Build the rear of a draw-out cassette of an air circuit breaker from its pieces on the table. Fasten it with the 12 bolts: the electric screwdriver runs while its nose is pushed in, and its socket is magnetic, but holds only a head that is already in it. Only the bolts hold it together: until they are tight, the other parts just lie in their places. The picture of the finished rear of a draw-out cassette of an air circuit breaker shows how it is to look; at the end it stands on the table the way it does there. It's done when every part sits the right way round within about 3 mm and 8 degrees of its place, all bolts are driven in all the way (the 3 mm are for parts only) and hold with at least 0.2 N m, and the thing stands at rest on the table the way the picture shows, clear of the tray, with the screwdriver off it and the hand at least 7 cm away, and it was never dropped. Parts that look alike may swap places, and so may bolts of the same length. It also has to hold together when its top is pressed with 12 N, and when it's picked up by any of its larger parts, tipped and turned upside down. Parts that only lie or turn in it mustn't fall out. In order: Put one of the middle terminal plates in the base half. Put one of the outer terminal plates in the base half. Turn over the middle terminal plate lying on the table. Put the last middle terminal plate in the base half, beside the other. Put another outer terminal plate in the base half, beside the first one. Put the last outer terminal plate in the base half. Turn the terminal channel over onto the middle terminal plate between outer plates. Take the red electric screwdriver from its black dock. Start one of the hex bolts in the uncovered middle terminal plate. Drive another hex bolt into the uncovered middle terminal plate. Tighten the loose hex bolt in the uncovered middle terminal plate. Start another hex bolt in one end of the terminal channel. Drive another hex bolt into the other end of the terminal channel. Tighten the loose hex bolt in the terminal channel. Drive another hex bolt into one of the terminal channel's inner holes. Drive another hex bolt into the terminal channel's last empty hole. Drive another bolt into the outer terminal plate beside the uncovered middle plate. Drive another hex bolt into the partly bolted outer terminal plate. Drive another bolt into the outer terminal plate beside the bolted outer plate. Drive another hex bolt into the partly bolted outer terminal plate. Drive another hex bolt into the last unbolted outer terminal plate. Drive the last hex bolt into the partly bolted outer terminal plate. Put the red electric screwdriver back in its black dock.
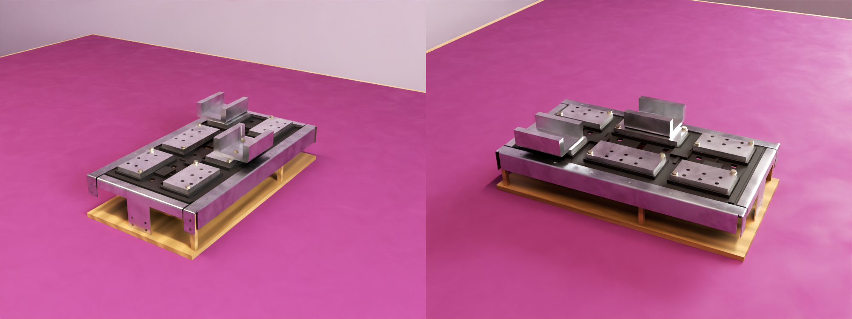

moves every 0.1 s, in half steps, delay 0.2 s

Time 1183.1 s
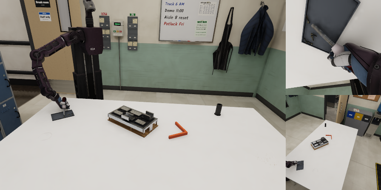C524 R361665548591525533472596504000t530553586i516529560m505528560r493524557l482524556e309574565

R486498501
R499498502498496500500
hold
hold
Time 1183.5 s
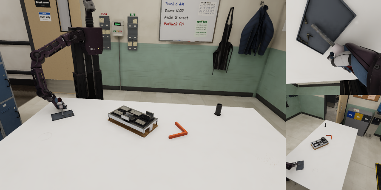C524 R355665548585526546471596500000t530553586i516529560m504527560r493524557l482524556e310574564

hold
hold
hold
hold
hold
hold
Ri501509485
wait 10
R500498502
R501492504m500510490
R501486506
R501480506
R501478506
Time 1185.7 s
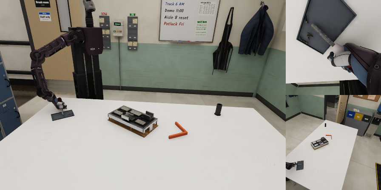C524 R355665548585525546472596499000t530553586i516529560m504527560r493524557l482524556e310574564

R502478508
R503480505
R503488503
hold
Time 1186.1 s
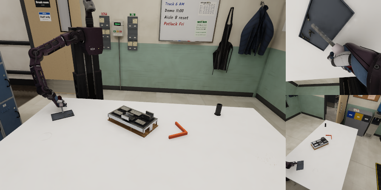C524 R355661549585526546472596499000t530553586i516529560m505527560r493524557l482524556e308570563

Rl499510481
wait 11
Rl499511481
hold
hold
hold
hold
hold
hold
hold
hold
Ri502509486
hold
hold
hold
hold
Ri501509486l500511481
hold
hold
hold
hold
hold
hold
Rl499511481
Rm500511490
hold
hold
hold
hold
hold
hold
hold
hold
Rm499510490l498510481
R503496497500502502500
R506494492498506500500
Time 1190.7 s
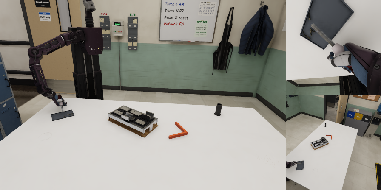C524 R356660550585526546472596499000t530553586i517529560m505528560r493524557l482524556e308568563

R510492483498514500500i501509486
R514490474498520499500
R520486462498526499500l500511481
R522484454495530497500
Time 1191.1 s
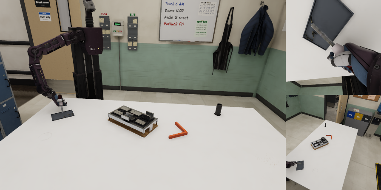C524 R357659547588525540472596500000t530553586i517529560m504527560r493524557l482524555e307568563

R526482445495536497500
R529482442495538497500
R531482441495538497500
R536482442495540497500
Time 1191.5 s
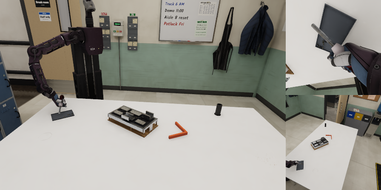C524 R362656537595524519475597504000t530553586i517529560m504527560r493524557l482524556e307567563

R532482445497540497500
R527484448497540497500
R519486450499538496500i500509486
R515490451501538496500
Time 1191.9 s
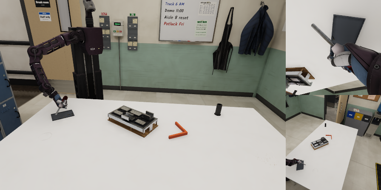C524 R368653524597521492480598508000t530553586i517529560m504527560r493524557l482524556e308567562

R509492451501538496500
R505492452503540497500
R503492452503540497500
R503492452503540495500
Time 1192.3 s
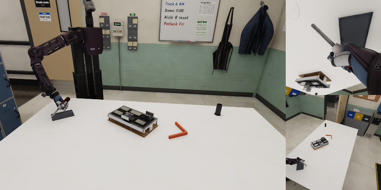C524 R371651513593517467486598513000t530553586i516529560m504527560r493524557l482524556e309569562

R501492452503538495500
R501490452505538495500m500511490
R504490458505538495500i501509486
R506494464507540496500
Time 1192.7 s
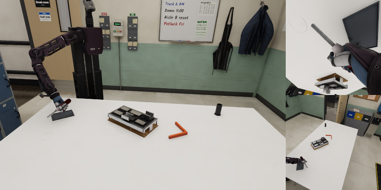C524 R371650502581515443494598518000t530553586i516529560m504527560r493524557l482524556e311570561

R504498472507538496500
R500498475509538494500
R497500478511538493500
R496500476511538493500
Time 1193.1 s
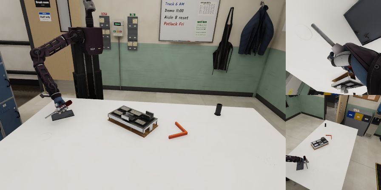C524 R372649494563515424504597523000t530553586i516529560m505528560r493524557l482524556e315570558

R496500476509536496500
R496500474511538495500e520506489
R496502476511538495500
R496504482511536493500
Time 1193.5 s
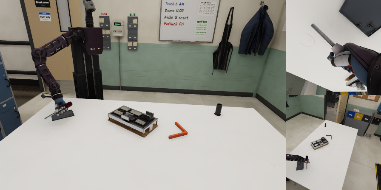C524 R370649488542518411515595527000t530553586i516529560m505528560r493524557l482524556e318570555

R497504488513536493500
R497506495515536494500
R500506500515536494500
R501506504515536494500i502509485
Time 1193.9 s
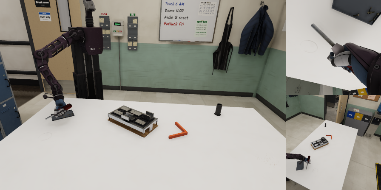C524 R369651484519525405527592529000t530553586i516529560m505528560r493524557l482524556e322572553

R499506506517536494500
R499506504517536494500
R501508506517536494500
R502506508515536494500
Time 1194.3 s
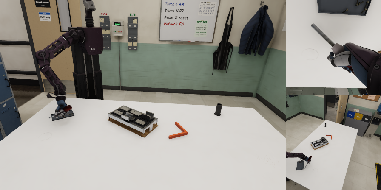C524 R368653484496535406539587531000t530553586i517529560m505528560r493524557l482524555e326573552

R505508513517534494500
R508512517519534493500
R511514522519532495500e526506490
R512516526522534497500i501509486
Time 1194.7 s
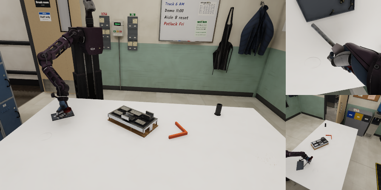C524 R368656485475546415550582530000t530553586i517529560m505528560r493524557l482524555e330575550

R515516527522532497500
R517518529521532495500
R517516527521530495500
R514514523519528495500
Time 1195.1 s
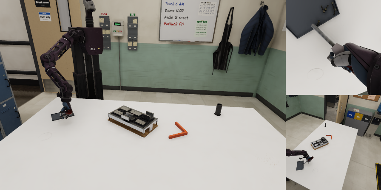C524 R370660490459558430558576529000t530553586i517529560m505528560r493524557l482524555e336577549

R511514520516522496500
R508516517512516497500
R503518512505510497500m500510490
R502518508
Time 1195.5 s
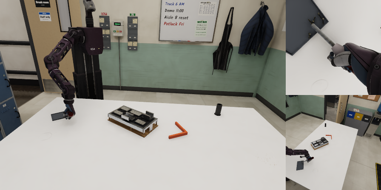C524 R372664495449567446565571527000t530553586i517529560m505528560r493524557l482524555e341580548

R501512504
R500504502
hold
R500498502502500500500
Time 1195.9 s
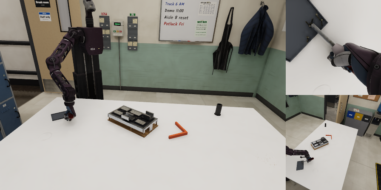C524 R373668496448568449567570526000t530553586i517529560m505527560r493524557l482524555e344582549

R500496502
hold
hold
hold
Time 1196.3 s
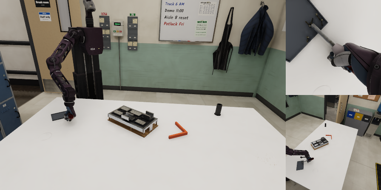C524 R373668496448569449567570526000t530553586i517529560m505527560r493524557l482524555e345582549

hold
hold
hold
hold
Ri500509485r498512490l499511482
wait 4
Rr499511489
Ri501509486
hold
Rm499511490
hold
R501498504
R496502501498500499500
R493504497
R494504499498500499500
hold
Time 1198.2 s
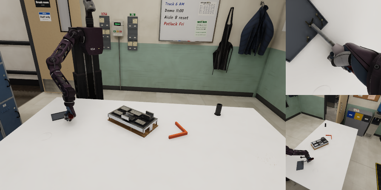C524 R372668495448569449567570526000t530553586i516529560m504528560r493524557l482524555e344582549

R501502504
R501502504
R501500506
R497500507500502500500
